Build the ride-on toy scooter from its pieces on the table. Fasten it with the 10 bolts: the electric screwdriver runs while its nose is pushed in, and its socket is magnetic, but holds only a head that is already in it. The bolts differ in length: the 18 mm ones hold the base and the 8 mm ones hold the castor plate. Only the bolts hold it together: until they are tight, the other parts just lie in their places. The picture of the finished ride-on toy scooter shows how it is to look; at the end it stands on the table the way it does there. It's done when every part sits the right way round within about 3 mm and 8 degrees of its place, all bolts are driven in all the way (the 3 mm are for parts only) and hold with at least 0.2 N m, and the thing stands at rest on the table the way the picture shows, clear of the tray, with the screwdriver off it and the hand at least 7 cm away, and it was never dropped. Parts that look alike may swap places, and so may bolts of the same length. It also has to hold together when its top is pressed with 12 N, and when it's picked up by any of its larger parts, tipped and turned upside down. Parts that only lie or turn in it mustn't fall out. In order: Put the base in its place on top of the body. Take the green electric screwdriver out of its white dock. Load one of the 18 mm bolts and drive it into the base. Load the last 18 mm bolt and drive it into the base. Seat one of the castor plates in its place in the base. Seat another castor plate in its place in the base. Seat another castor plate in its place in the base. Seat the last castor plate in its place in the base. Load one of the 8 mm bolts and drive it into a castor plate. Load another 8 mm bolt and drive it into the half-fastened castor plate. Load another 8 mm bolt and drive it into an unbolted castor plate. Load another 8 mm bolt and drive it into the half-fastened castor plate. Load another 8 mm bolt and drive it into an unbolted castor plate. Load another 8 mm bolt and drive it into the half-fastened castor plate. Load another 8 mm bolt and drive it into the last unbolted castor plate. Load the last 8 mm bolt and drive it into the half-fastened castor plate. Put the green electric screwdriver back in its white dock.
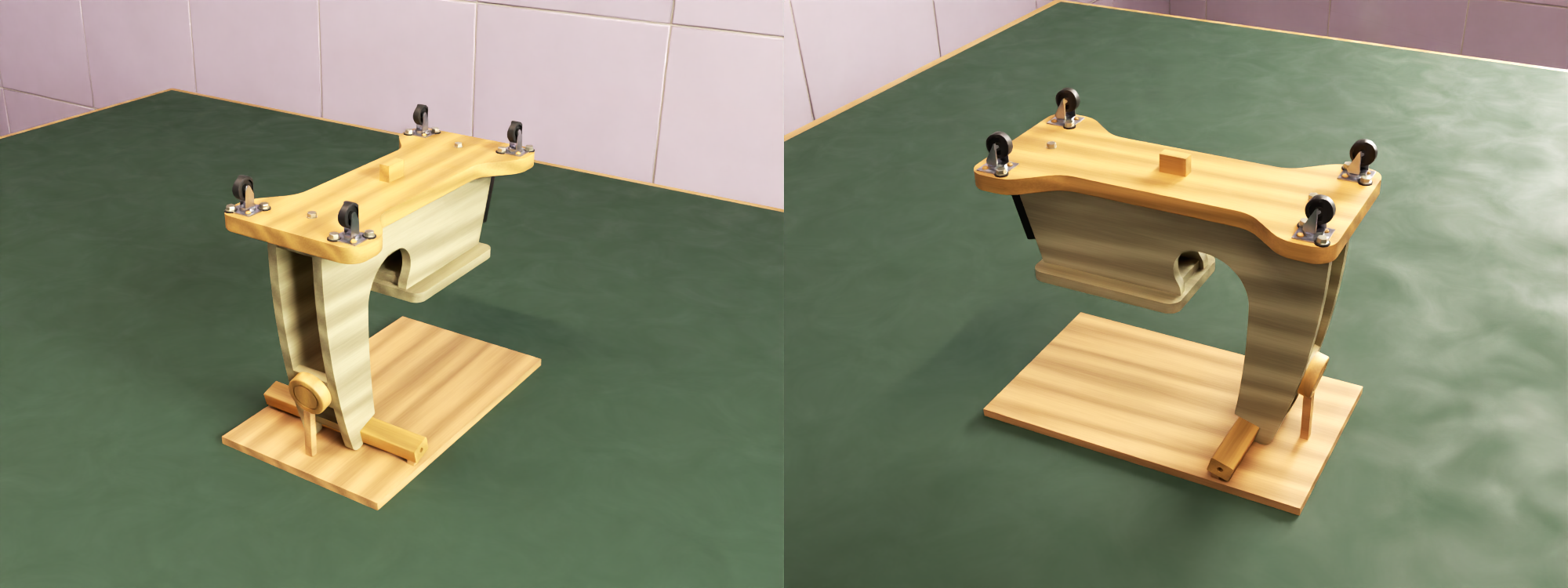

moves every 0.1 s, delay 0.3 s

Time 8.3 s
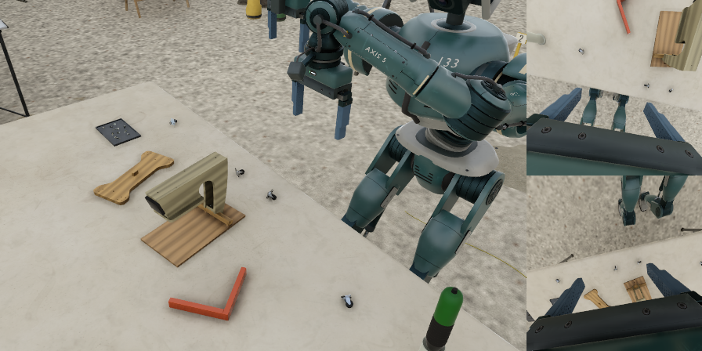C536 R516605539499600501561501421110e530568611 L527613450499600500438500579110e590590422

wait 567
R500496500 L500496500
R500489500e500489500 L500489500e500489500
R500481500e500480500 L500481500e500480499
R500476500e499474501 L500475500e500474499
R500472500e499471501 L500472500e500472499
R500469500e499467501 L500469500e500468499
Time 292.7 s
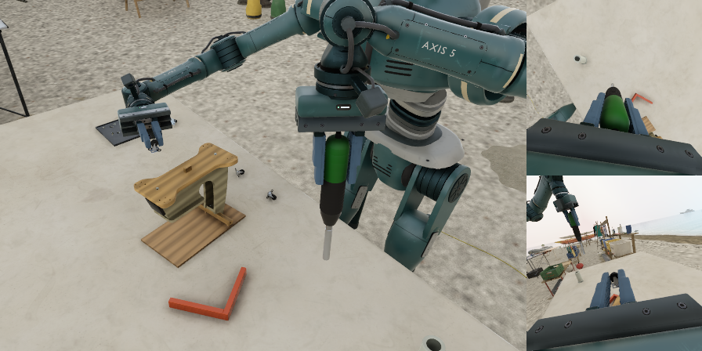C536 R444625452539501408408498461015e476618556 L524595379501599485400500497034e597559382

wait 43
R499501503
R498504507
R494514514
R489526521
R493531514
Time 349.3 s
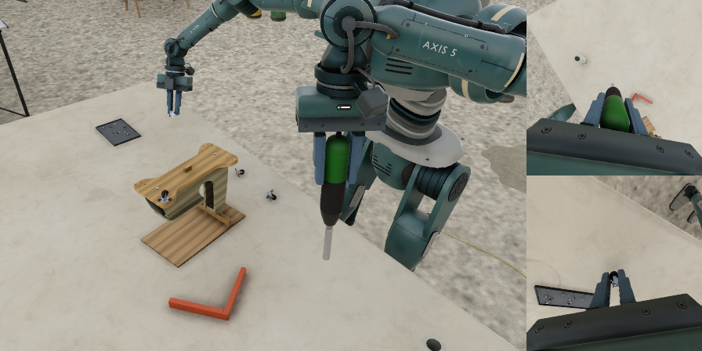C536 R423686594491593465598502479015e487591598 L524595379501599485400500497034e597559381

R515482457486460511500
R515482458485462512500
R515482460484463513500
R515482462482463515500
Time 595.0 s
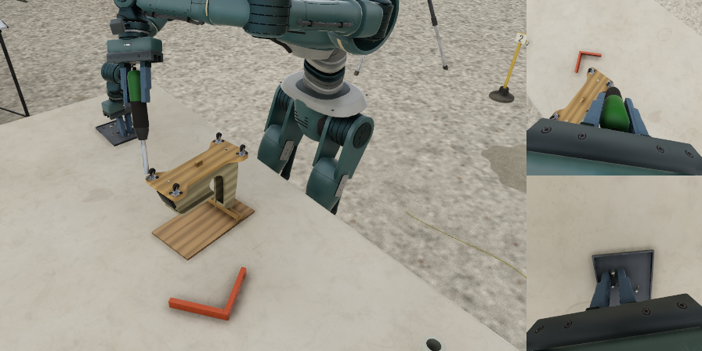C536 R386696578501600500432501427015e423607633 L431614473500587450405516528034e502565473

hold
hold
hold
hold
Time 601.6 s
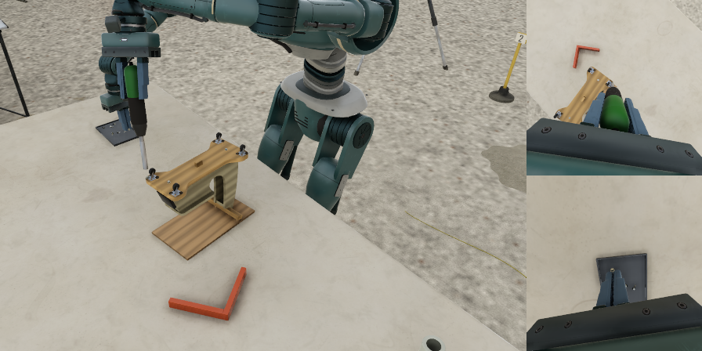C536 R390689574508599491431499428002e423604637 L431608468498593464405510530034e505563469

R539482465482503484500 L509500548504500500500e499491504
R539482467482502483500 L508499549504500500500
R540482466482502483500 L508499550504500500500
R540482465483503483500 L508502550504500501500
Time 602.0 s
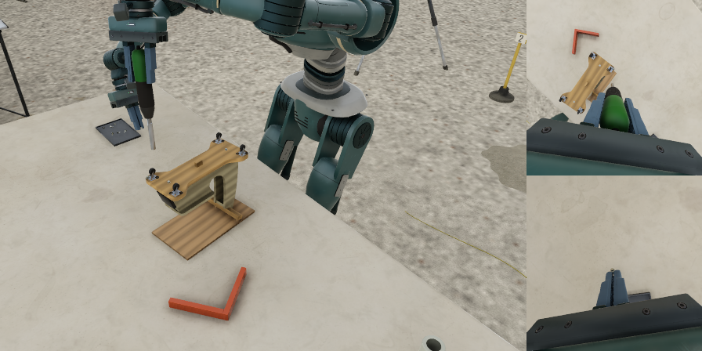C536 R405680559527590465427496432002e425605640 L435604479496597474405505531034e507562467

R539481466483502483500 L507507548504500501500
R538479468483502483500 L507512545504500500500
R538479469483502483500 L507515540504500500500
R537480469484502484500 L507515532
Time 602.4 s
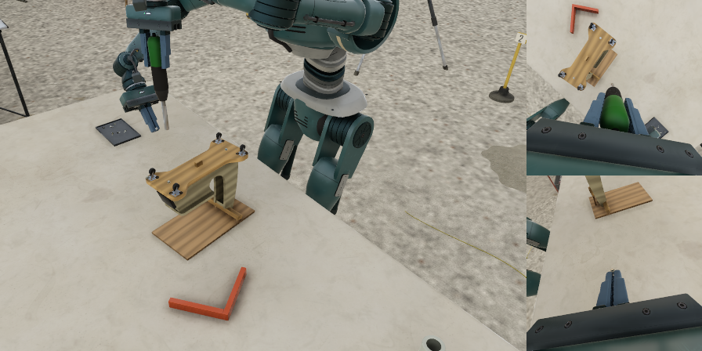C536 R422673544545569443423497436002e427610640 L439604500496598480405502531034e505559471

R533484469486501486500e507522487 L505512519502500500500
R526489471489501489500 L502508509e499501501
R516495478494500494500
R509499488498500498500
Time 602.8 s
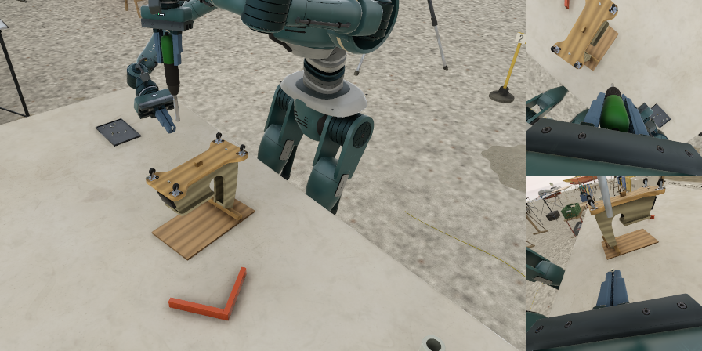C536 R439663528557537427421500439002e431621636 L442611518495599485405500531034e501563475

R504501495
hold
hold
hold
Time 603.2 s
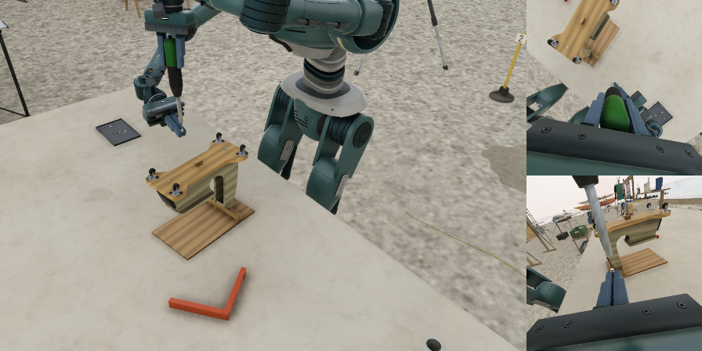C536 R445661520559526424421501439002e432624631 L443612520496599486405500531034e501563475

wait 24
R500498500
R500495499
R499491499
R499489499
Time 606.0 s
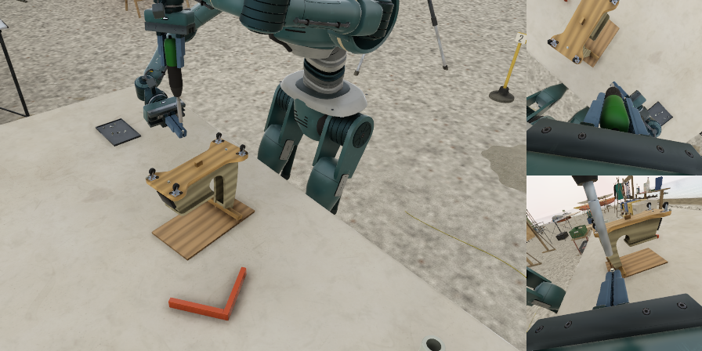C536 R445661520559527424421501439002e432624631 L443612520496599486405500531034e501563475

R499489499
R500492499
R501495500
R501497500
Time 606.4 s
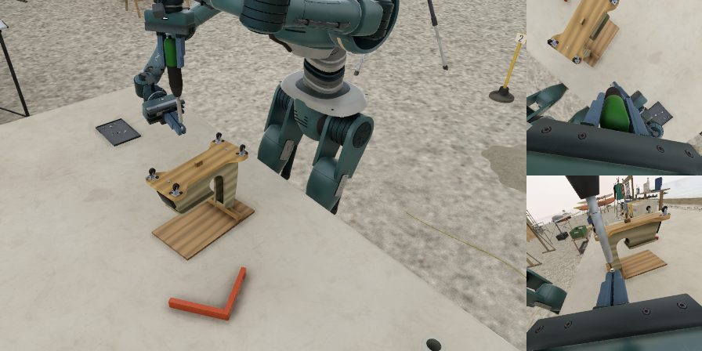C536 R445658520559527424421501439002e431623631 L443612520496599486405500531034e501563475

hold
hold
hold
hold
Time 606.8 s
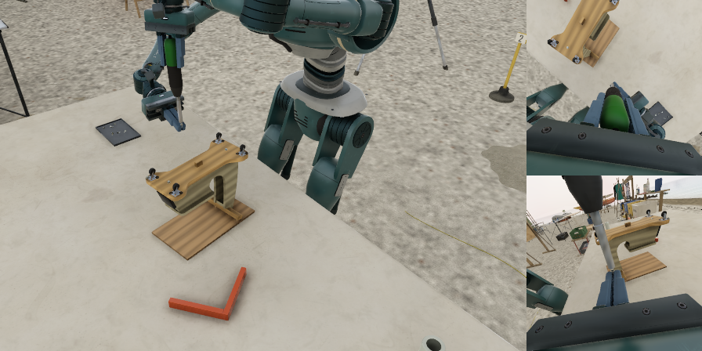C536 R445656520559527424421501439002e431622632 L443612520496599486405500531034e501563475

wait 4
R500498501
R500497501
R500497500
R500497500
R500496501
R499495501
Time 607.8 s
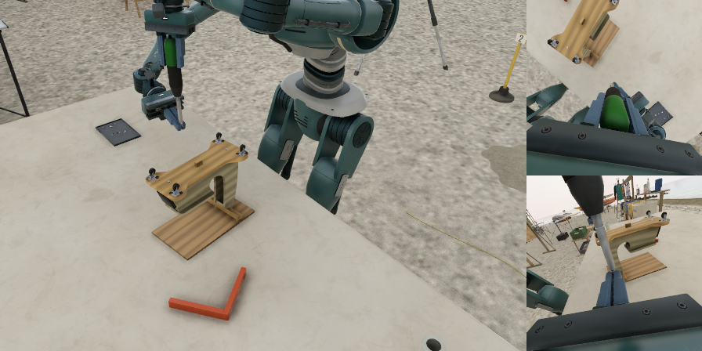C536 R445655520559527424421501439002e430622632 L443612520496599486405500531034e501563475

R499494500 L501500500
R500494499497500498500 L501501500
R500494499493500495500 L501502500500500500500
R500494499490500493500
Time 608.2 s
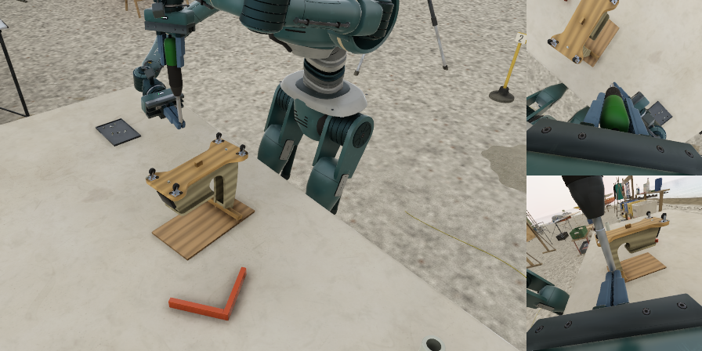C536 R445654520559527424421501439002e430621633 L443612520495599486405500531034e501563475

R500495499490500492500
R502496499489500491500
R502498500489500491500
R502498500491500493500 L500502500
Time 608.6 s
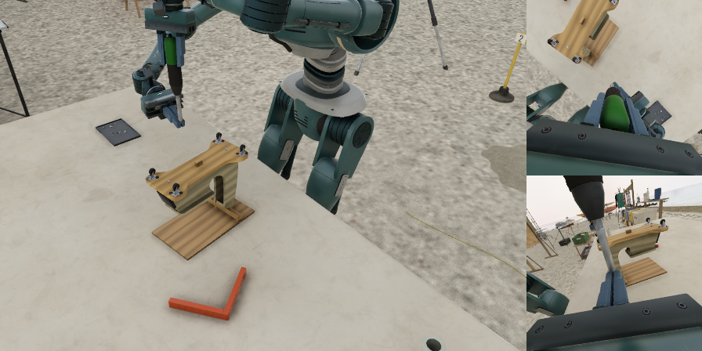C536 R445653520560519422421500439002e432624632 L443611520495599486405500531034e501562475

hold
R500500500
R501502499
R501503499
